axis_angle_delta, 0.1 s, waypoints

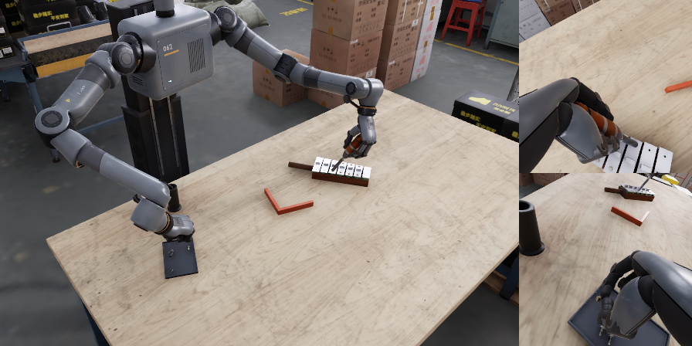R 415 -339 40, -32 1 -95, 32 94 -9, 0, tips 17 40 107, 24 53 109, 6 44 66, -13 41 59. L 635 283 143, -44 -19 -88, -88 31 37, 22, tips 17 -25 123, 25 -63 124, 6 -63 125, -14 -43 56. Base. Camera 1246 -891 991, -53 60 -59, 75 66 -1

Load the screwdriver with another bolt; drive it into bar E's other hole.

right position: 1.7 2.9 2.6; rotation: -0.06 0.70 -0.71 13.3; thumb: 0.1 0.4 -0.1; index: 0.0 -0.5 -0.3; middle: 0.0 0.0 0.0; ring: 0.0 0.0 0.0
left position: 0.2 0.1 0.4; gripper: 0.7; thumb: 0.4 -3.3 -1.3; index: -0.1 1.5 -0.5; middle: 0.0 1.6 -0.8; ring: 0.0 0.0 0.0
base: 0.0 0.0 0.0
